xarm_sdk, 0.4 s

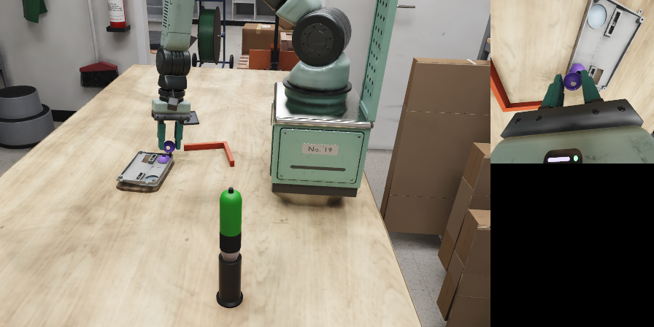R 377 -71 66, 7 16 -99, 90 43 13, 35. Camera 110 936 563, 5 -88 -47, -100 -7 3
arm.set_servo_cartesian([377.4, -71.4, 65.9, 172.5, -6.3, 116.3])
arm.set_gripper_position(313)

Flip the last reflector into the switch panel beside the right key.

arm.set_servo_cartesian([356.5, -174.1, 65.8, 178.0, -1.4, 108.1])
arm.set_gripper_position(291)
